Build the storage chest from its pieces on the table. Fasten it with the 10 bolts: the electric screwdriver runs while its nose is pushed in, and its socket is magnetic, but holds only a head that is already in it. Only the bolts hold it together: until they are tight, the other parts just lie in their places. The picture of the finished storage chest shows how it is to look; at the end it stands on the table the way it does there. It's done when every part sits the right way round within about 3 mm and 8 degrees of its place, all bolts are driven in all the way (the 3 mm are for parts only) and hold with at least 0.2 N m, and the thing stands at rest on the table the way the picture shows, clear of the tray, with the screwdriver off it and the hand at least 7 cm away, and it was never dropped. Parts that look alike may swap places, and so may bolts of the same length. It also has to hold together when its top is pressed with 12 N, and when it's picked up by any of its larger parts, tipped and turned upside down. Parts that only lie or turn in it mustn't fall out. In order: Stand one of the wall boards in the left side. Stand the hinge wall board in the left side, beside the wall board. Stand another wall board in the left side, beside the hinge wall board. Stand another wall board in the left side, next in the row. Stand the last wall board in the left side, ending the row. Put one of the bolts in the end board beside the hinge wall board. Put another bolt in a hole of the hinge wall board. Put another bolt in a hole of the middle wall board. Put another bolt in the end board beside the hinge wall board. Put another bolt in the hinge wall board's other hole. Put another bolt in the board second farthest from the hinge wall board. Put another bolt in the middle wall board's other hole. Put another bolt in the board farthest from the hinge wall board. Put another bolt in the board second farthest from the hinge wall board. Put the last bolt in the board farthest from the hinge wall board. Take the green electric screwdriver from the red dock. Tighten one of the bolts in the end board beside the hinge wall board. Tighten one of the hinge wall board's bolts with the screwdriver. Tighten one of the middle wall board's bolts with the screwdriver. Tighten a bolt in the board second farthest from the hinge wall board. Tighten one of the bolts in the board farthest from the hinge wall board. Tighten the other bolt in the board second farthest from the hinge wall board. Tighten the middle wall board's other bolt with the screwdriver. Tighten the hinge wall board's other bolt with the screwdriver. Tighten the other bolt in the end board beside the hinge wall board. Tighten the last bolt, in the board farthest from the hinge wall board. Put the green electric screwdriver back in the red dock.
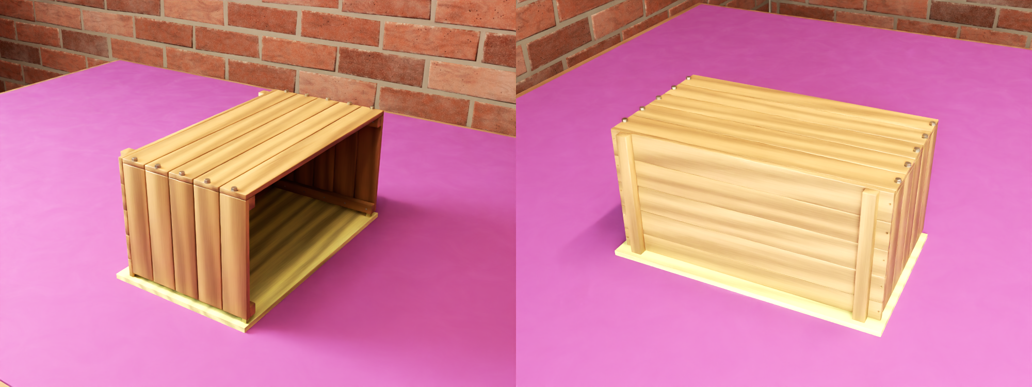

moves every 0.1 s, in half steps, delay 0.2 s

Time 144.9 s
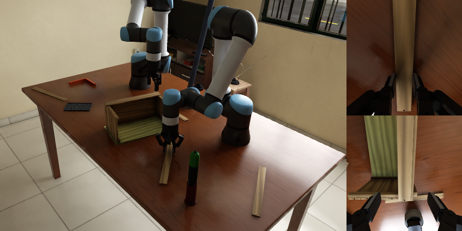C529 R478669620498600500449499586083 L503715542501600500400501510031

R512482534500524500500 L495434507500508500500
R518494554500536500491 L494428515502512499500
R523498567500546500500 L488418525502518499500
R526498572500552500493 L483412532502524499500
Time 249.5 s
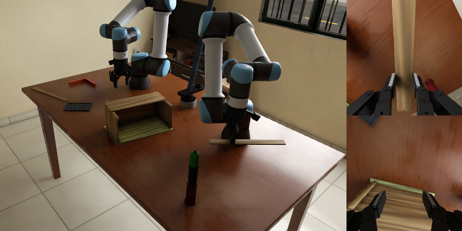C529 R431673631500600500578500563068 L561668504499600499494499400031

R426516531501554502500 L442492566503554501500
R424516532501556502497 L441496567500556500500
R424516532501556502500 L440496569500556500500
R424514532501554502500 L440496569501554502500
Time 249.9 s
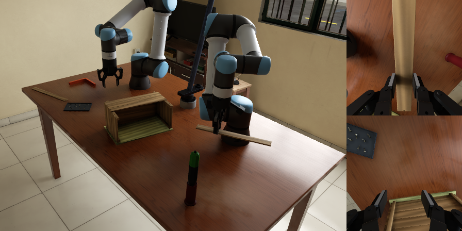C529 R416676637500600500595500530061 L550666517500600500458500409031

R422514533500556500500 L440496569501554502500
R422516533500556500500 L439498568503556501500
R424514532501554502500 L438498566502556499500
R426512531501554502496 L439498568500556500500
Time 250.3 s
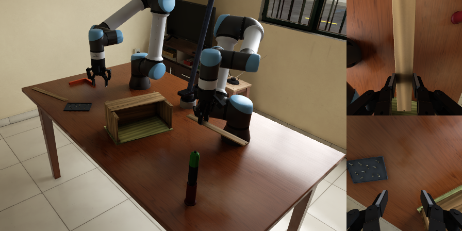C529 R398680645501600500598499483062 L535665534500600500422500438031

R426510531501556502500 L439500568501554502500
R425512530501556502500 L438500566501554502500
R425512530501556502500 L436500567501554502500
R424514532501556502500 L437500569501556502500
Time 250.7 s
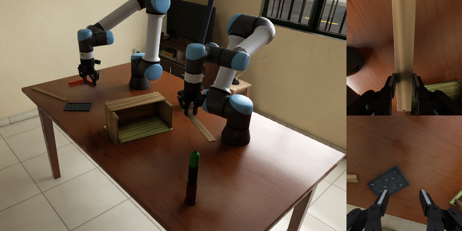C529 R383682651501600501585500448058 L523665547500600500405501470031

R425516534501554502500 L440502569503556501500
R425516534500554500500 L440504569503554501500
R425514534498554501503 L439502568501554502500
R425514534499556503503 L437500569501556502500
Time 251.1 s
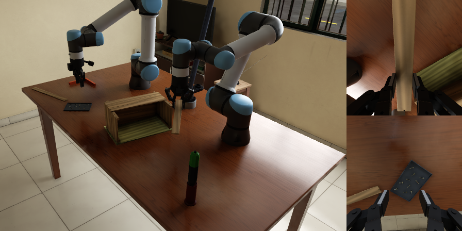C529 R365686659501600500552500415058 L509665564501600501401501517031

R424514532501556502496 L437500569501556502500
R423514531501556502494 L439502568501556502500
R426514531500556500500 L441502567501554502500
R424514532500556500500 L439500568503554501500
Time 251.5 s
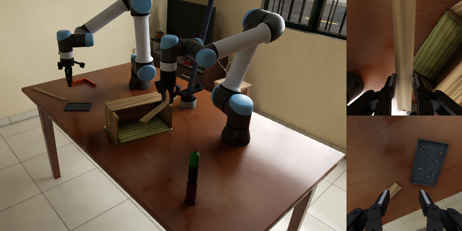C529 R350689666501600500517500401055 L497665577501600500414501552031

R424514532501554502500 L444500560502548499500
R430514531501554502500 L453504548500540500500
R438520529500548500500 L468518533501530502500
R449528523500538500500 L481532519501516502500
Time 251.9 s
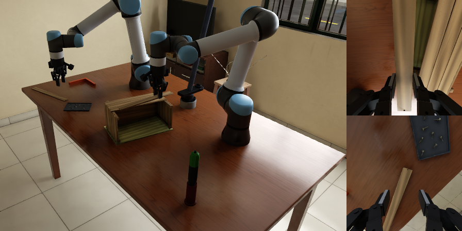C529 R334692673501600500475501403055 L485665590502600500440501580031

R467540516501524502500 L490534508501506502500
R482550510499512503500 L497530499501502502500
R493546504499504503500 L499518498
R498534501
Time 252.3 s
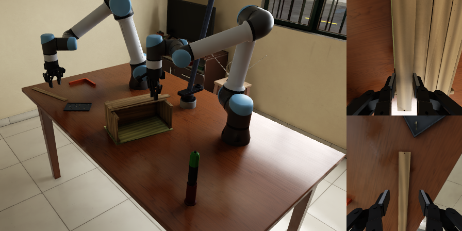C529 R324700678501600500451500413055 L481672594501600500450501587031

R500516500
R502504499500500500500
R502500499
hold
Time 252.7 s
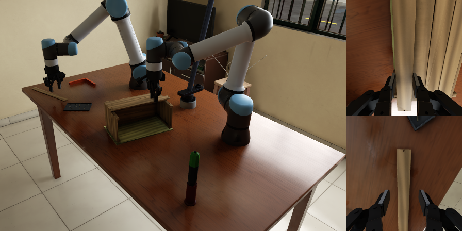C529 R324705678500600500450500413055 L481673594501600500450500586031

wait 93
L500504500
L499508498501500497500
L497512499
L497510499502500499500
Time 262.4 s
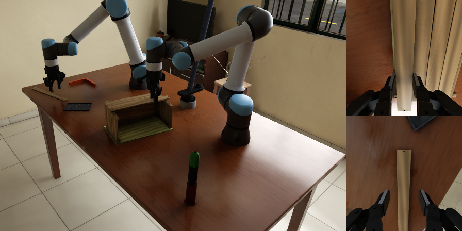C529 R324705678500600500450500413055 L481673594501600500450500586031

L499506498
hold
L500502500
hold
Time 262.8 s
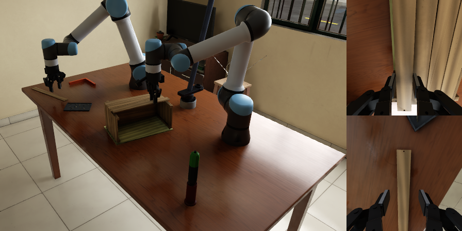C529 R324705678500600500450500413055 L481675594502600501450500586031

hold
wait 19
L499502503
L499504503
L501504502
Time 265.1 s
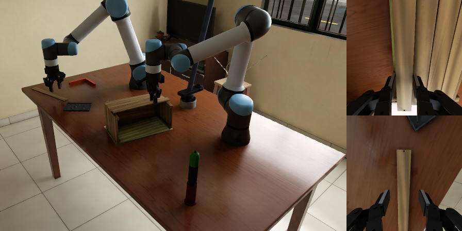C529 R324705678500600500450500413055 L481676594502600501450500586031

L500504500
L500504500
L500506500
hold
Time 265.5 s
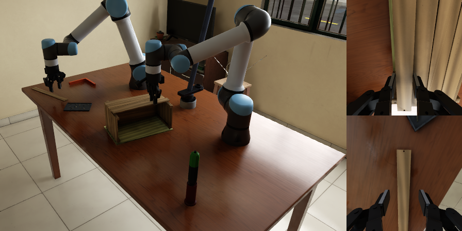C529 R324705678500600500450500413055 L481676594502600501450500586031

L500504500
L500504500
L500500500
hold
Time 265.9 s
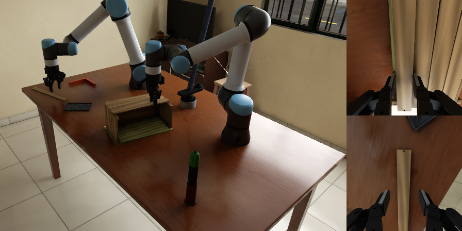C529 R324705678500600500450500413055 L481677594502600501450500586031

hold
hold
hold
hold
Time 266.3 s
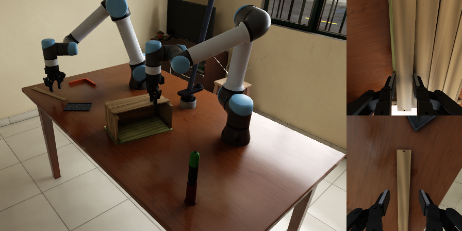C529 R324705678500600500450500413055 L481677594502600501450500586031

hold
hold
hold
hold
hold
hold
hold
hold
hold
hold
hold
hold
hold
hold
hold
hold
hold
hold
hold
hold
L499500498
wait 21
L500500500502500499515
hold
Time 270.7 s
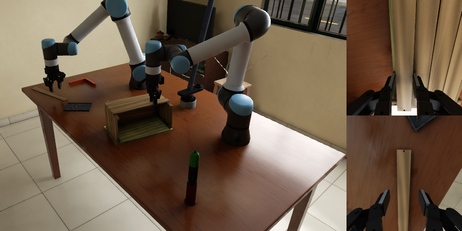C529 R324705678500600500450500413055 L481677594502600501450500586031

hold
L500500500500500500495
hold
hold
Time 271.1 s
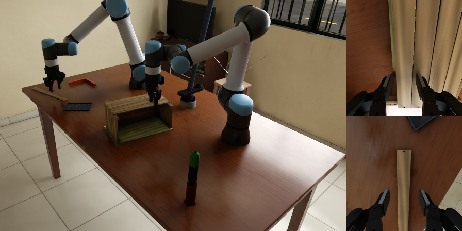C529 R324705678500600500450500413055 L481677594503600502450500586046

hold
hold
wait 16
L500500500500500500504
L500494500
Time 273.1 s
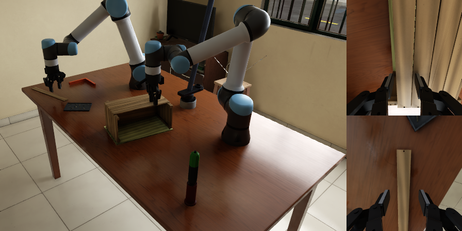C529 R324705678500600500450500413055 L481677594503600502450500586041

L500484500500500500512
L490478494
L477474487500500500509
L454482475
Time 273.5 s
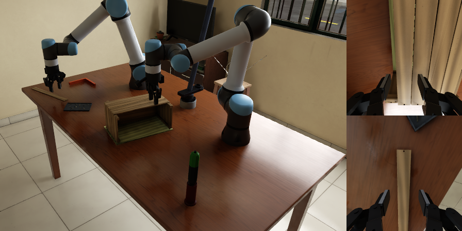C529 R324705678500600500450500413055 L480674593502600502450500586053

L431490462499500498509
L422498454
L419500448500500500508
L418500447
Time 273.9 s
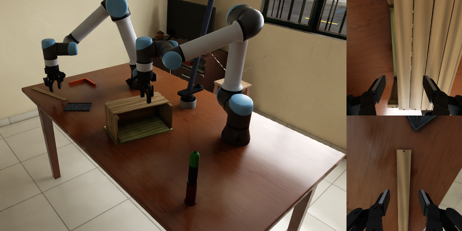C529 R324705678500600500450500413055 L467671586503600501450500586070

L418498449499500503505
L427498458
L438500466
L455500477
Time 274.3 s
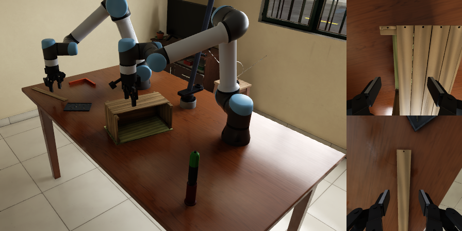C529 R324705678500600500450500413055 L449671575503600502450500586084

L473498485
L487498493
L496500497500500500500
hold
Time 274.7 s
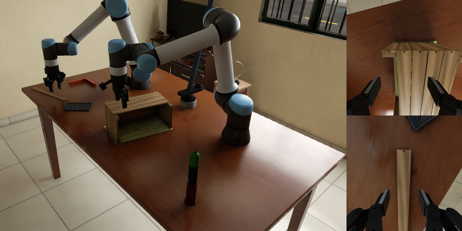C529 R324705678500600500450500413055 L442671571503600501450500586084

hold
hold
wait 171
R500500500500500500503
R498506501
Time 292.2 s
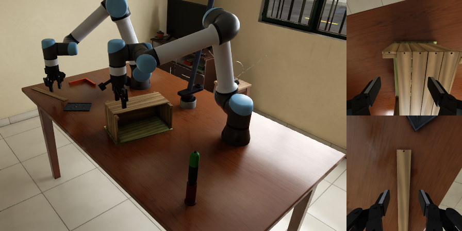C529 R324705678500600500450500413055 L442671571503600501450500586084

R498514501500500500493
R497528504
R496536505501502502500
R496538505
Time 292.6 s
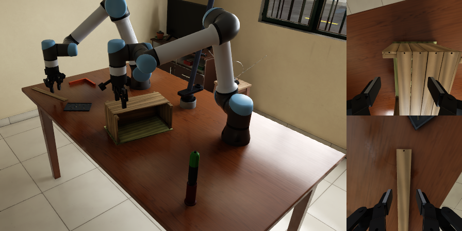C529 R323708678500600500450500413048 L442671571503600501450500586084

R496530502
R498522501
R500518500
R500510500500500500503
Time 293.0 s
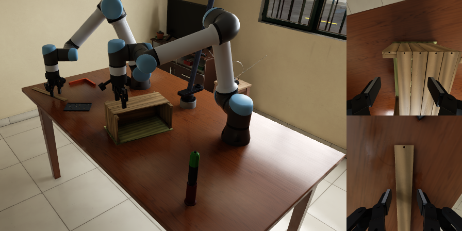C529 R323714679500600501450500414048 L442671571503600501450500586084

R500502500500500500503
R500498500500500500503
R500500500500500500495
hold
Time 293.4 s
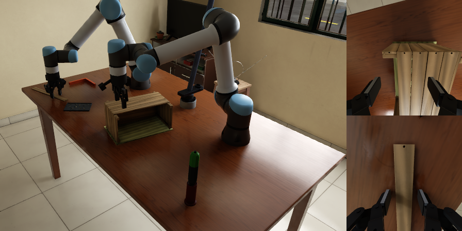C529 R323716679500600501450500414051 L442671571503600501450500586084

hold
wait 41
R500498500
hold
hold
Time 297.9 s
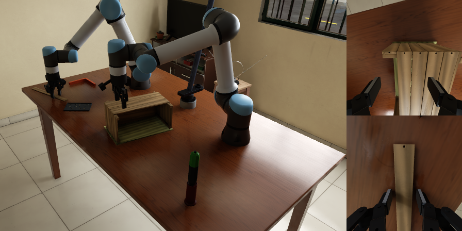C529 R323716679500600501450501414046 L442671571503600501450500586084

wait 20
R498500501500500500491
hold
hold
hold
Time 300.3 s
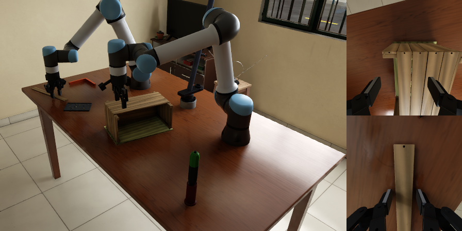C529 R323716679500600501450501414036 L442671571503600501450500586084

R500500500500500500494
hold
hold
hold
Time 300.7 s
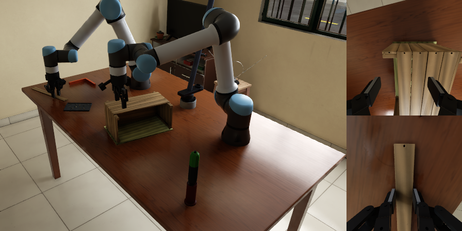C529 R323716679500600501450501414031 L442671571503600501450500586084

R500500500500500500490
R500500500500500500490
R500500500500500500490
hold
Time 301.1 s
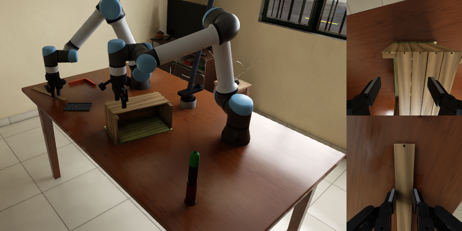C529 R323716679500600501450501414031 L442671571503600501450500586084

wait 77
L500498500
R500490500 L500490500
R500478500 L501480502
R504460498 L505466497
R509448495500498500500 L512454489
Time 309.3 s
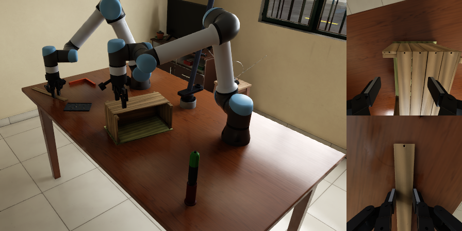C529 R323715679500600501450501414030 L443670571503600501450500586084

R515436490500496500500 L531458469
R527432483500494500500 L552474449500500500500
R544426476500490500500 L569484435
R559426470502486499500 L578492430
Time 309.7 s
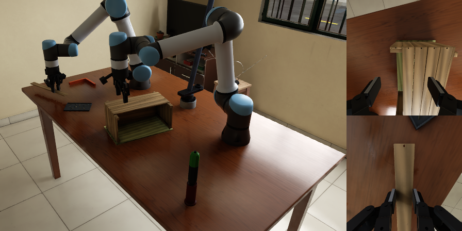C529 R325703677500600500451500413030 L448661567502600501450500586084

R566424466502484499500 L580496429
R569424460501482497500 L581498426
R572430456499482498500 L578498425
R574436452499484498500 L578498426497500499500
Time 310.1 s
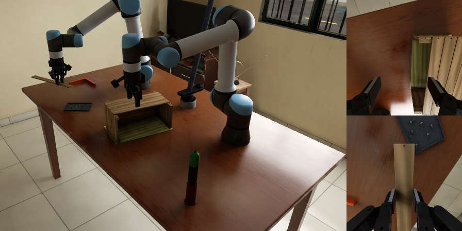C529 R336688672499600501459500409030 L462660554502600502450499586084

R577444453501484497500 L576496426
R582452450501482497500 L575494425
R589462449499482498500 L575494425
R593472449500482500500 L576496426
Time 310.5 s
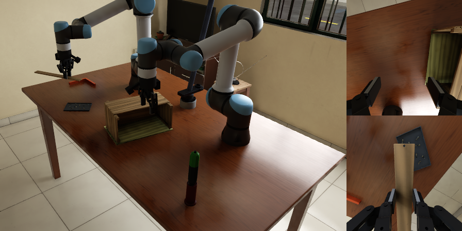C529 R355673660500600501473501404030 L481659535501600501450499586084

R594480451500484500500 L577496428
R592486452499484498500 L574496427498500501500
R593492449499484498500 L567496436
R596496445501484497500 L559498445
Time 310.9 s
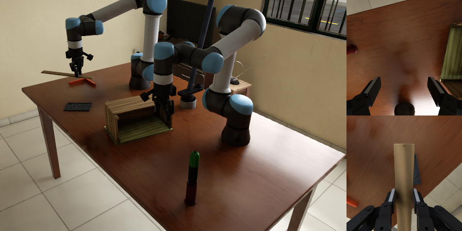C529 R375667649499600501486501401030 L498658519501600501450499586084

R594498446499482498500 L541496459
R591498446499482498500 L527498474
R593496445499484498500 L513498486
R596494445499484498500
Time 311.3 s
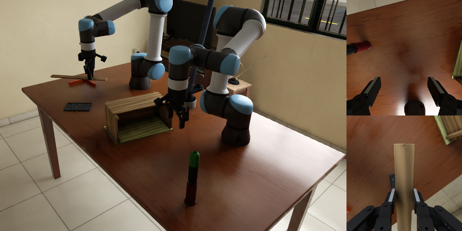C529 R396666638499600501499501400030 L509657509500600501450499586084

R594496446499484498500
R594500446499484498500
R592502447499484498500
R596502445499484498500
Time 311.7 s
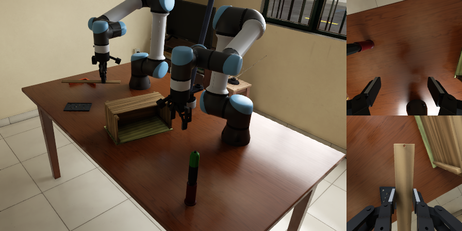C529 R416665626499600501511502401030 L510657507501600501450500586084

R597502444498484496500
R594500446498484496500
R595500444499482498500
R595502444499482498500
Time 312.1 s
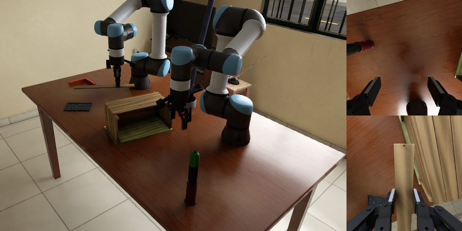C529 R437665615500600501523501403030 L510657507501600501450500586084

R593502445499484498500
R591500446499484498500
R594500446499484498500
R592500447497484499500
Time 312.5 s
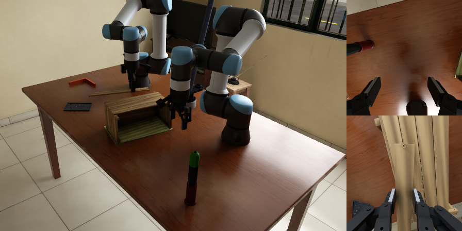C529 R458665602500600502535501406030 L510657507501600501450500586084

R592500447497484499500
R587502450499484498500
R565516464499488498500
R537532480499494498500
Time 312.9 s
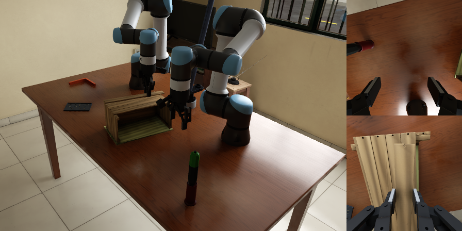C529 R478665591500600501547501412030 L510657507501600501450500586084

R515534490
R503528496
R497516499
hold
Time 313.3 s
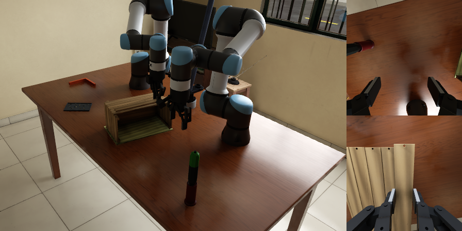C529 R485671587500600501550501414030 L510657507501600501450500586084

hold
hold
hold
hold
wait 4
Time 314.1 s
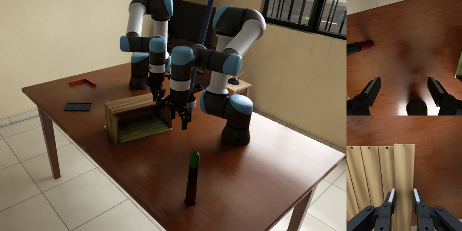C529 R485672587500600501550501414030 L510657507501600501450500586084

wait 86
R500502500
R500508500501500497500
R500514500
R500516500
R500512500
hold
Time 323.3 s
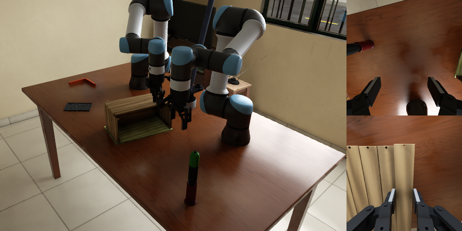C529 R485675587502600501550500414030 L510657507501600501450500586084

hold
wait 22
R500502500
R500506500
R500506500
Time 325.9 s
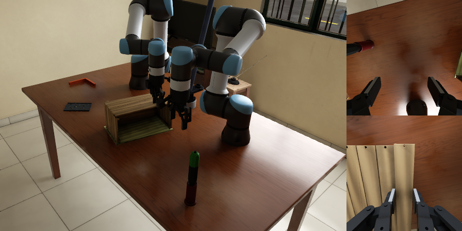C529 R485676587502600501550500414030 L510657507501600501450500586084

R500506500
R499506498
R500506500
R500504500
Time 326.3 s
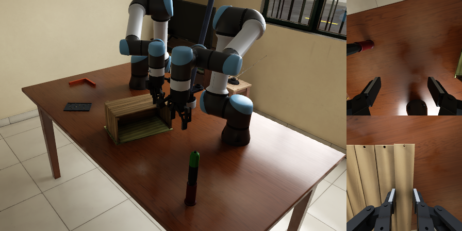C529 R485677587501600501550500414030 L510657507501600501450500586084

R500500500
hold
hold
hold
hold
